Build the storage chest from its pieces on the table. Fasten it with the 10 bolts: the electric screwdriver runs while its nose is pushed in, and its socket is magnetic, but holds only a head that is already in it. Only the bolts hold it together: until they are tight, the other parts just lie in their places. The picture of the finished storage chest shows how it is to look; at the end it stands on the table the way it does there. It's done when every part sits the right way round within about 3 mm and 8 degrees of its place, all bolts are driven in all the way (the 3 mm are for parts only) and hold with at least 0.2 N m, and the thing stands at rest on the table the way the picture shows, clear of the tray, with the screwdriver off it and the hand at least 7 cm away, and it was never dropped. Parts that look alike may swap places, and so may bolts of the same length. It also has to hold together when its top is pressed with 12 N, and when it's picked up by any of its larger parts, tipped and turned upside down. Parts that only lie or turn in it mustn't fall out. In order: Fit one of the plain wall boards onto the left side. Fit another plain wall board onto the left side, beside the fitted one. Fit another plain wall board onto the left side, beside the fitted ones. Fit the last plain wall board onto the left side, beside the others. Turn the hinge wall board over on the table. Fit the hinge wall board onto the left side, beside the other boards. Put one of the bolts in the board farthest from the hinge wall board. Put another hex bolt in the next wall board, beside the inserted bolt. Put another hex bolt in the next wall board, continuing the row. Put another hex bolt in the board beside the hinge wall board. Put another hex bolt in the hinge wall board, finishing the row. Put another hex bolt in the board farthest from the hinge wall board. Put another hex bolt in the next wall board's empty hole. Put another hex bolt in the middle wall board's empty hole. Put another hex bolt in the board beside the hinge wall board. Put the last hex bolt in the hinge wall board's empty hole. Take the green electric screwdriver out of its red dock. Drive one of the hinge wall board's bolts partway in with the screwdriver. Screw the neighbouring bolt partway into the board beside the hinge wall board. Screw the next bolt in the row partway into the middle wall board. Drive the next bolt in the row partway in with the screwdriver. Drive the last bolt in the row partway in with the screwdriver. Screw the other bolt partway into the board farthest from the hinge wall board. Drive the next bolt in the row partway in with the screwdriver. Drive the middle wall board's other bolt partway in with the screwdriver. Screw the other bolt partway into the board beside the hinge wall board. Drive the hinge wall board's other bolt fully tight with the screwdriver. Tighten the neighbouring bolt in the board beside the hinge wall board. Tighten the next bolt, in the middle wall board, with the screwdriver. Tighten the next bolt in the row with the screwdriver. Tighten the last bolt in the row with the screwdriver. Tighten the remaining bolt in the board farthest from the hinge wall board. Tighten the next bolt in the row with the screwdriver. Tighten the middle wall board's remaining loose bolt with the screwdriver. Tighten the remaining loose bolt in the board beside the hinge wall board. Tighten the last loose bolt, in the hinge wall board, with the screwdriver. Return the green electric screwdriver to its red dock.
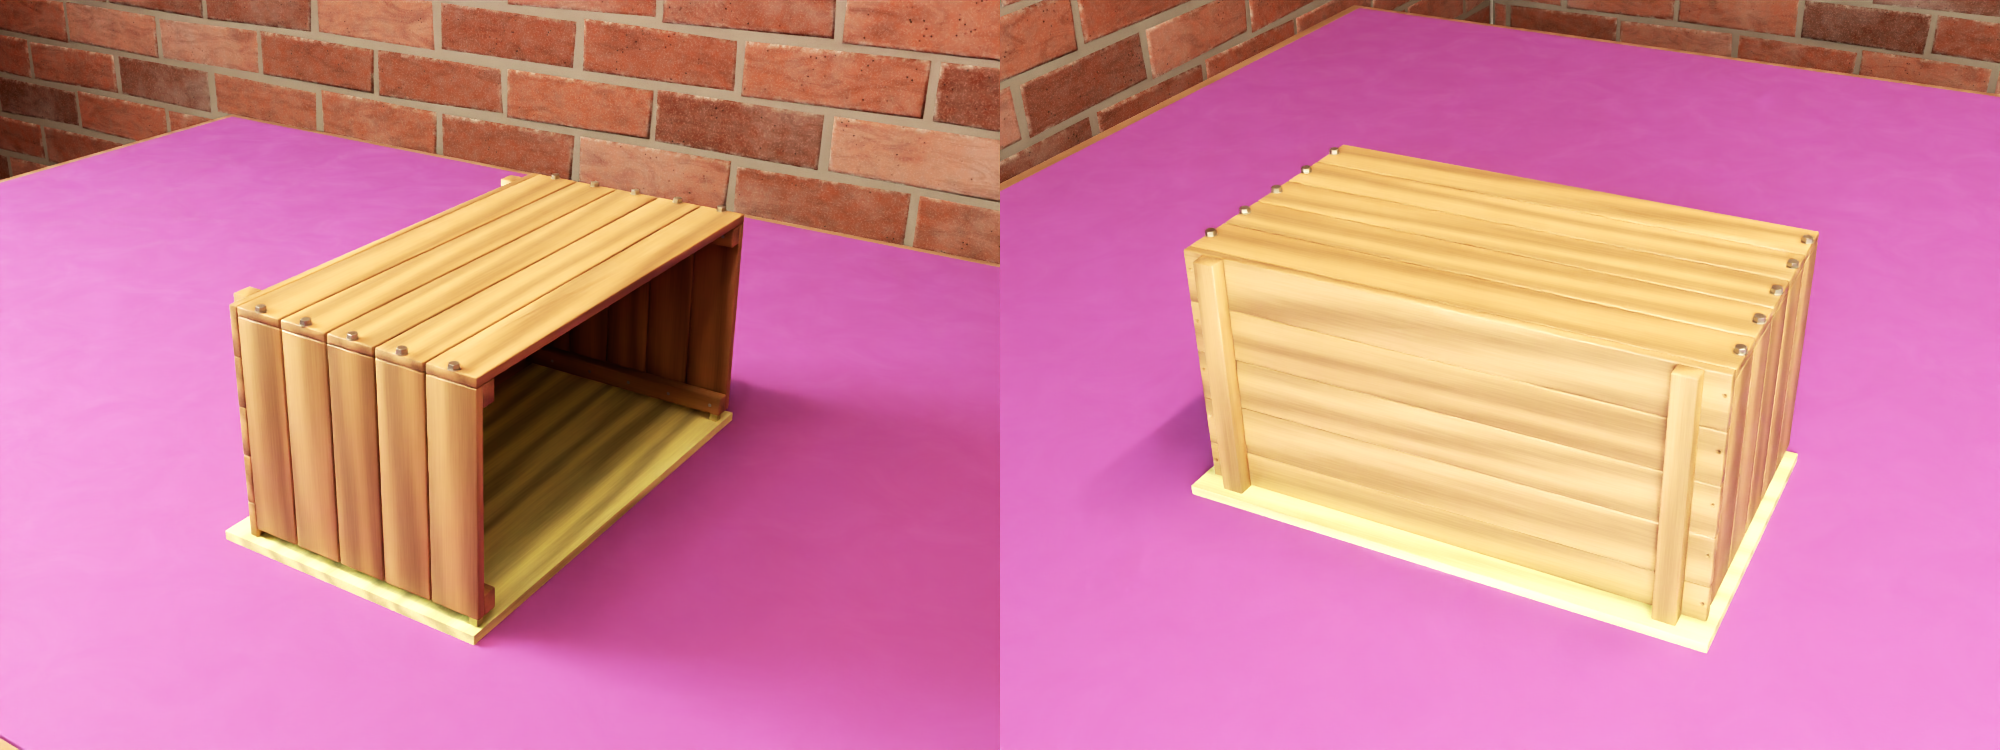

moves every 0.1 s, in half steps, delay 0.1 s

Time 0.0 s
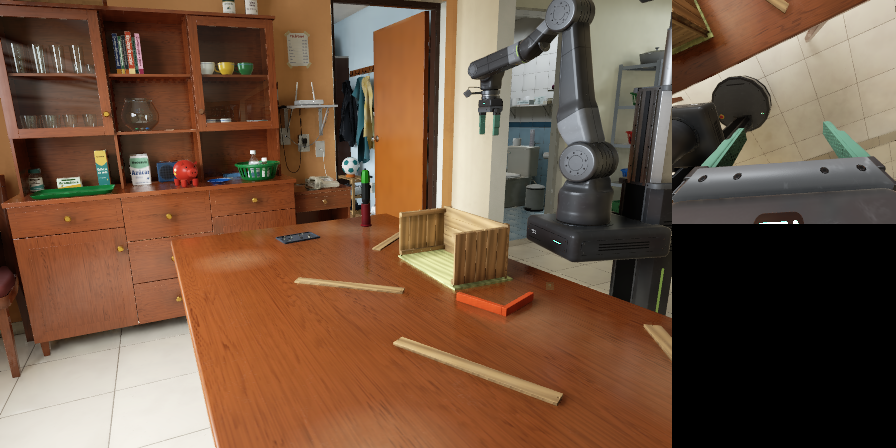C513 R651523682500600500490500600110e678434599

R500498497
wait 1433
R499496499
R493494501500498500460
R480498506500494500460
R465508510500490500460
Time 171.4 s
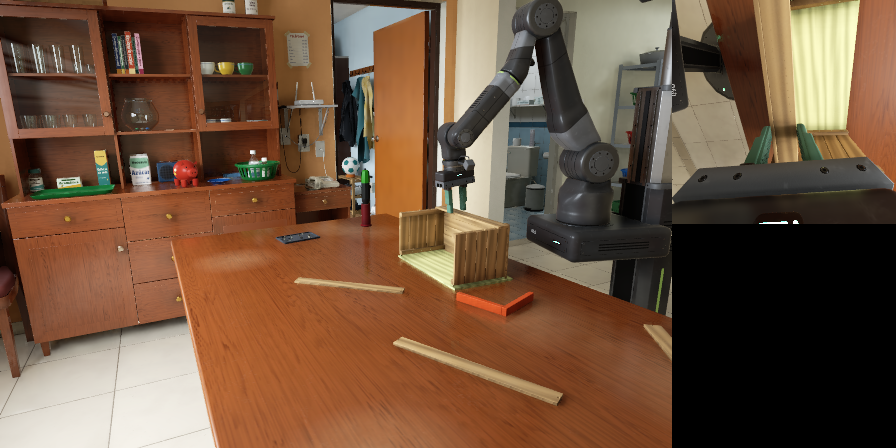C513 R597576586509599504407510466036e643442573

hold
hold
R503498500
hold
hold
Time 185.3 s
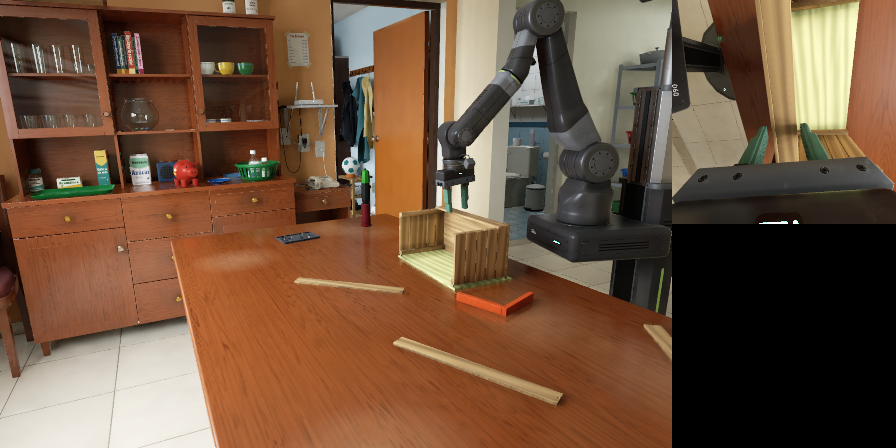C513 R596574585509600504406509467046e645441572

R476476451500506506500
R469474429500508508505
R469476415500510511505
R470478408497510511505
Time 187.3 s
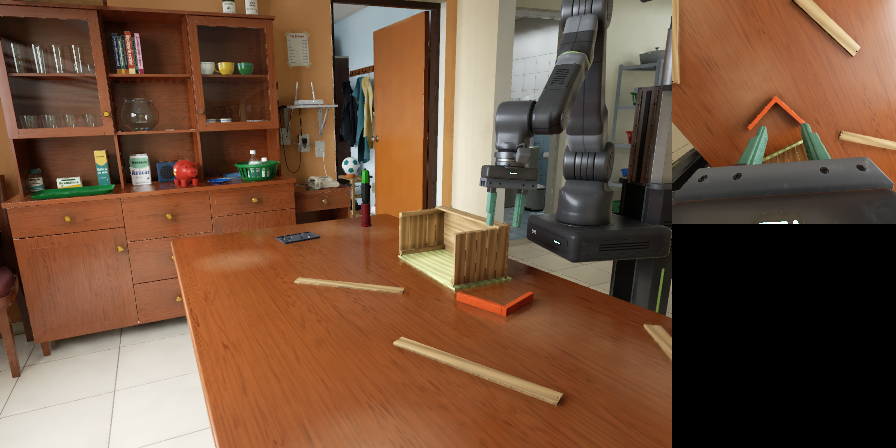C513 R599565485491599491400492504048e658445534

R556526423497508497500
R562528426499508496500
R563530431500508494500
R568532435500508494500
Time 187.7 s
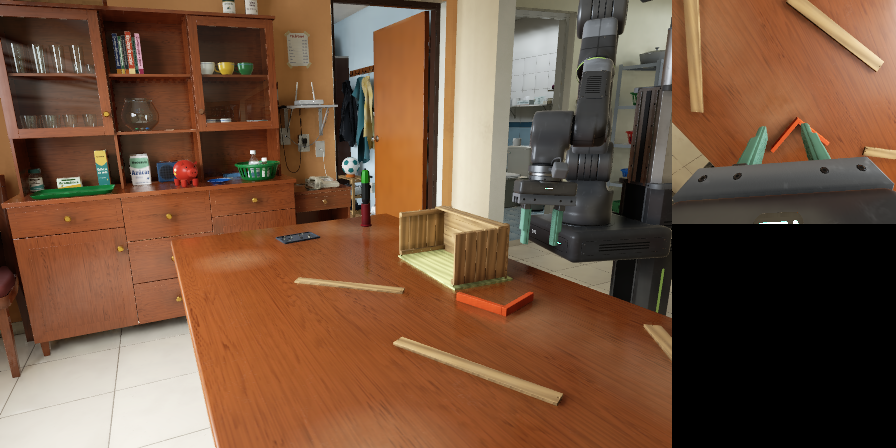C513 R612572468493599491401494510048e661450524

R571536440500508494500
R569540445501508496500
R571542449501508496500
R575540453501508496500
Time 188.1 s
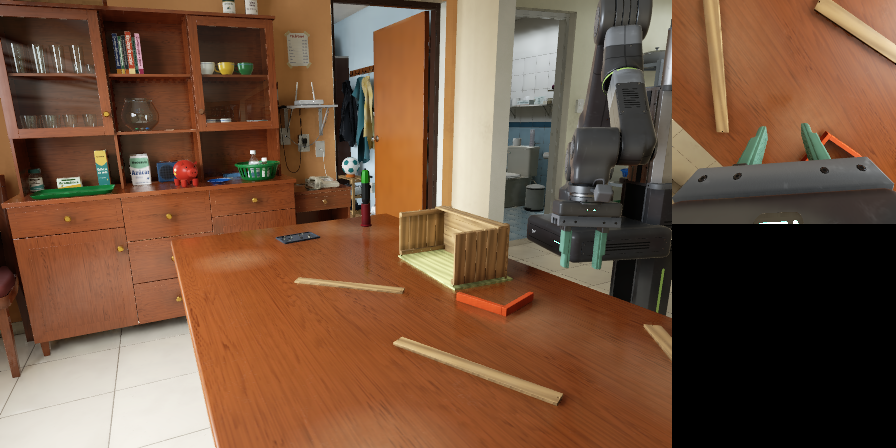C513 R628581455496600493401498517048e667456513

R576540457504508496500
R578542459504508496500
R579544463504508496500
R582544469504508496500
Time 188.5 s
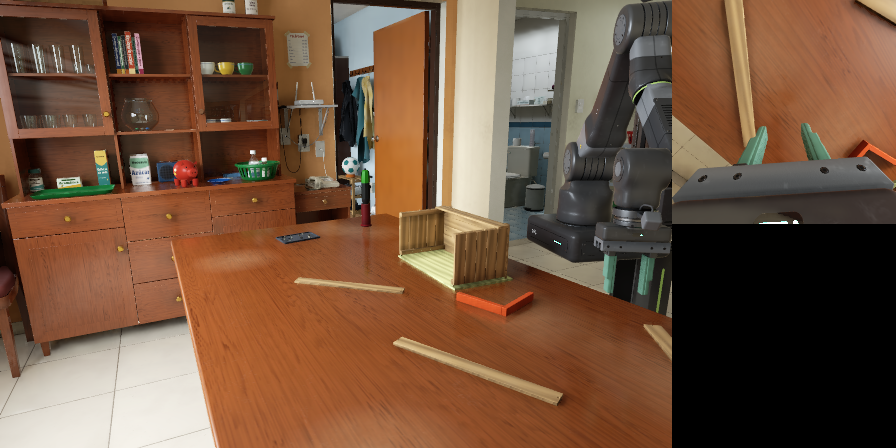C513 R647592445499600497403500524048e674463502

R576540474504508499500
R566536481504506499500
R549528487501504499500
R533518493501502499500
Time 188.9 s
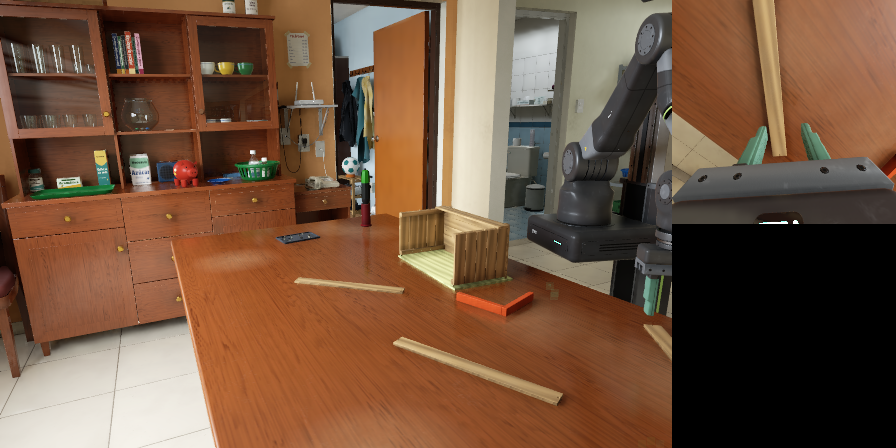C513 R660599441499600500404499528048e682468496

R516508499
R504502501
hold
hold
hold
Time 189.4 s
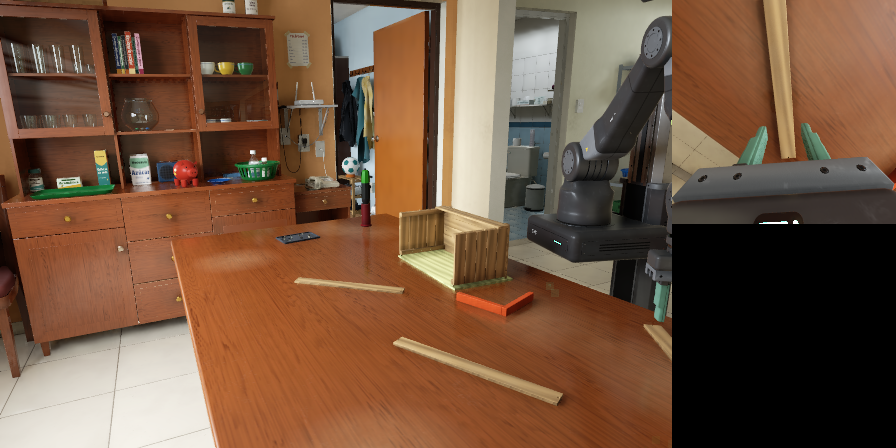C513 R662600441500600501404500528048e683469495

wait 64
R501502501500502500492
R500512503
R500528503
R499550504
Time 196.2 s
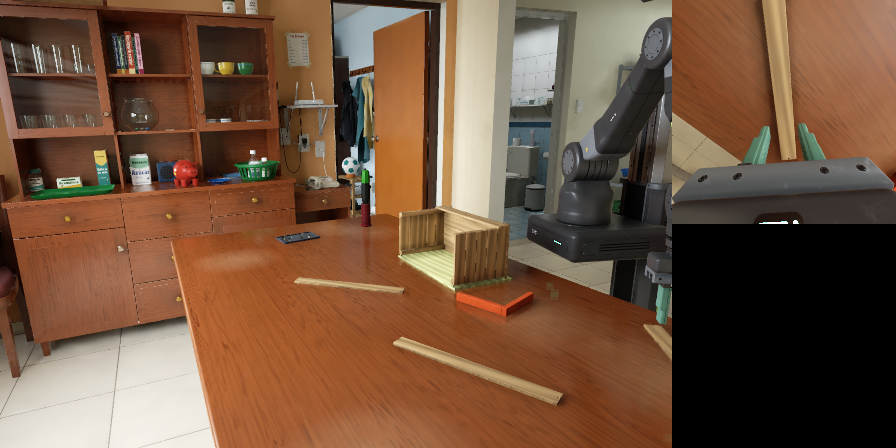C513 R662605441500600501404500529040e683471493

R499558504
R499550504
R499536504
R497520503
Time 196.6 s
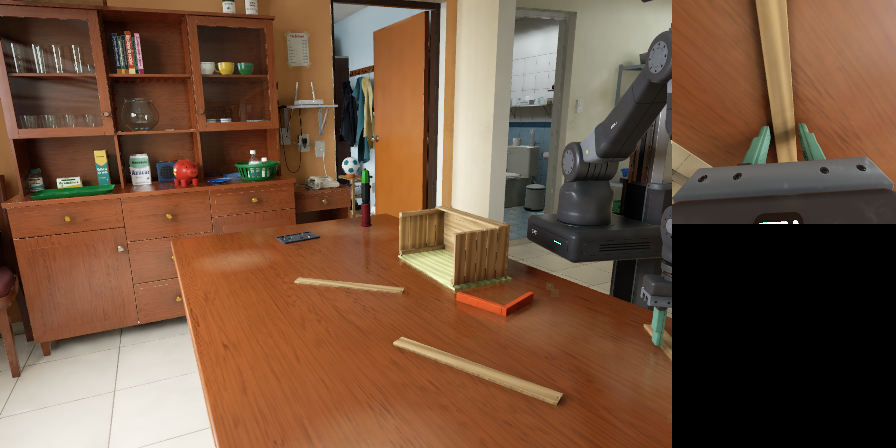C513 R662615441500600501404500529040e682478488

R499508501
hold
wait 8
R500502500
R500496500500498500480
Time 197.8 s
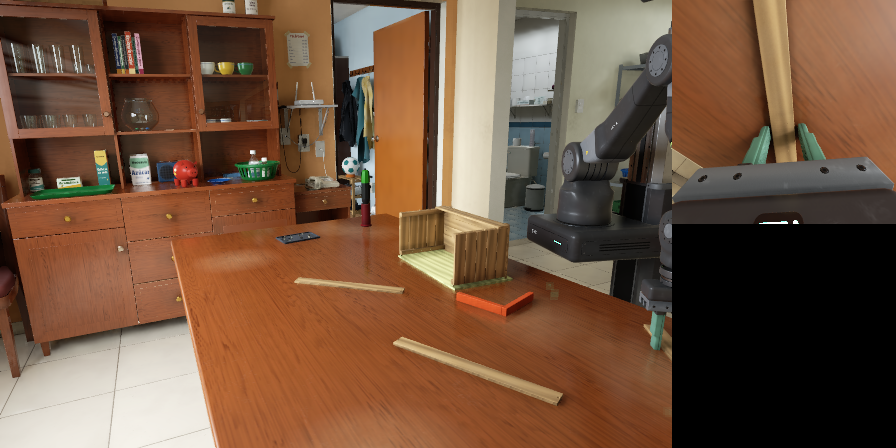C513 R662615441500600501404500528040e682479488

hold
R500496503
hold
hold
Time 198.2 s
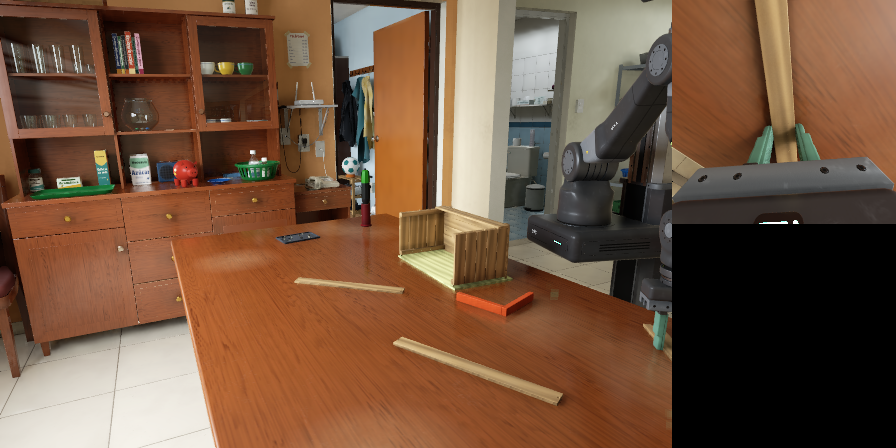C513 R662615441500600501404500528030e682479488

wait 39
R500494500
R500488500
R492474503497504500500
R480458506497510500500
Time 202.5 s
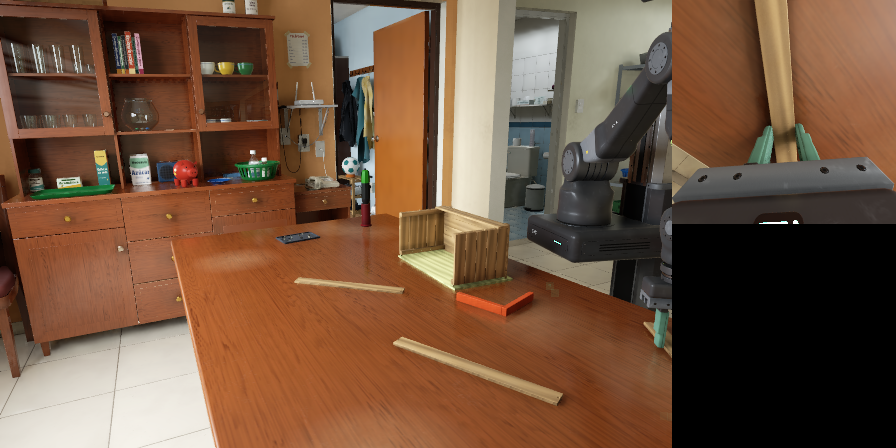C513 R660611442500600500405500530030e682477489

R465444510497518500500
R449436514496524501500
R436434519494530500500
R429436523494536500500
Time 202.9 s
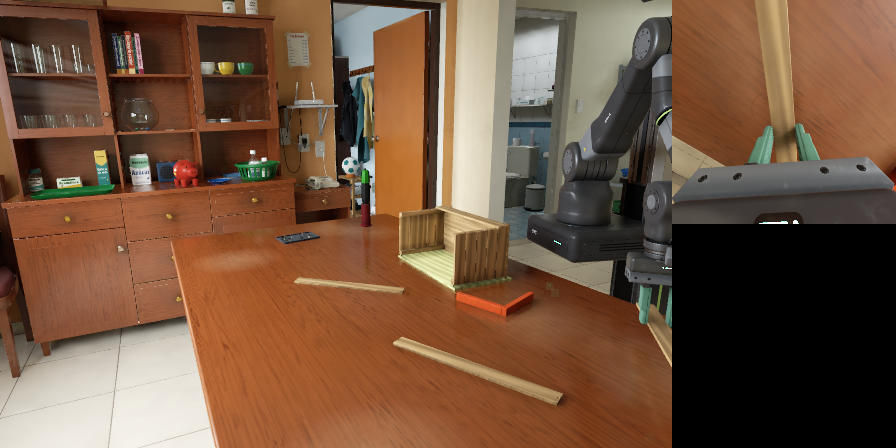C513 R650599444500600497411501546030e676467498

R425440530494538500500
R428440536493538501500
R429442543493538501500
R429442548494540500500
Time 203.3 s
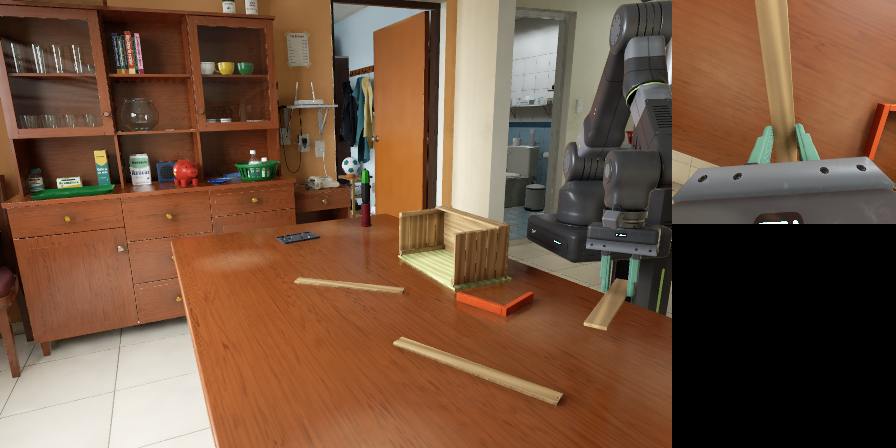C513 R632584453498600491431505572030e669458509

R432446554496540499500
R438450557497540500500
R439452561497542500500
R441454565497542500500
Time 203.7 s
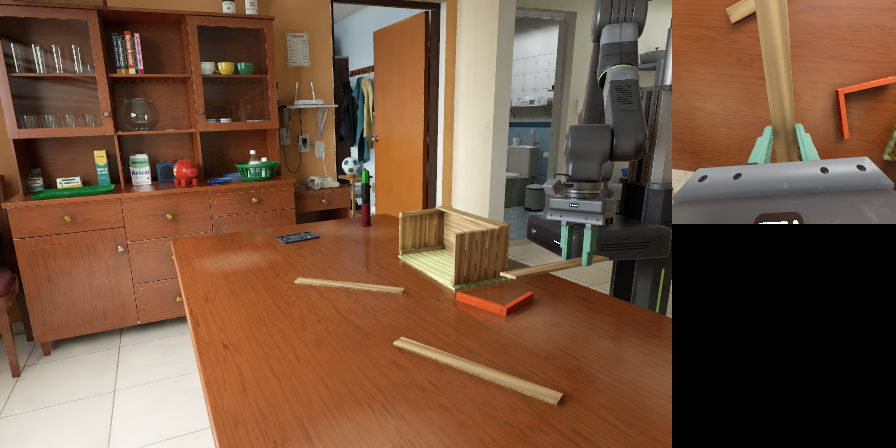C513 R620575464496599490454507588030e664451521

R442456569497544500500
R442460575497544500500
R448466581499546499500
R454472586499546496500
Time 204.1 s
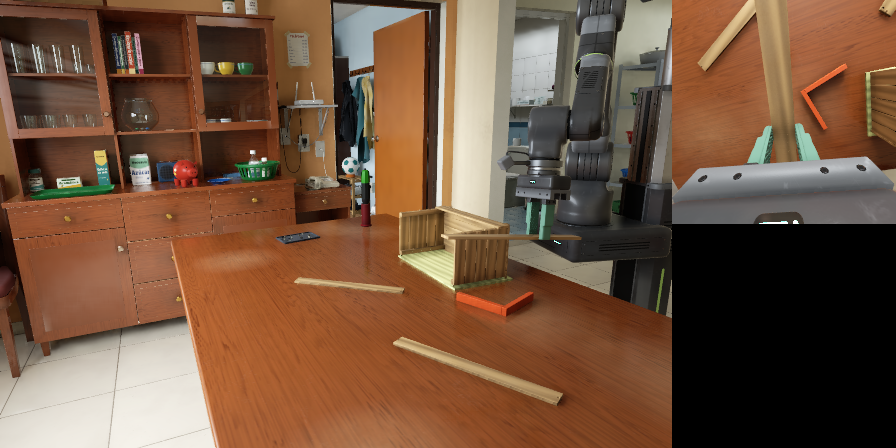C513 R607566480493599489486510599030e661445533

R456476589500546497500
R461482593501548496500
R468488595503550494500
R473496598503550494500
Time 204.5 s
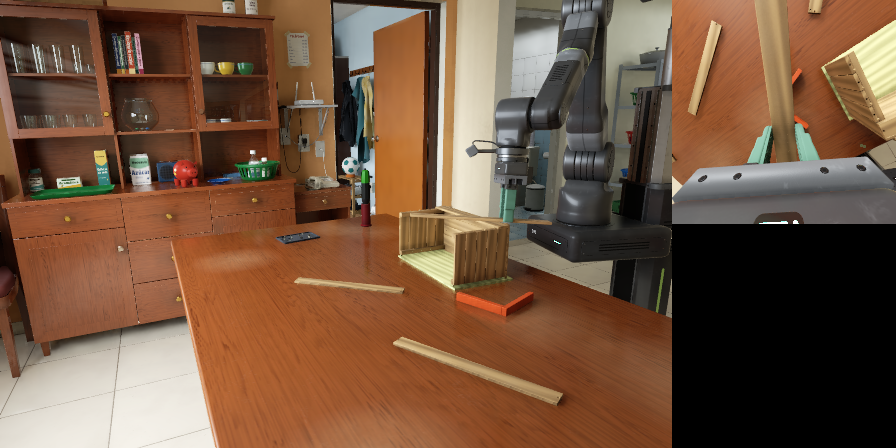C513 R598562500494599492524509597030e659441543

R478500599504550493500
R485506600506550491500
R490508600507550493500
R499510603507552493500
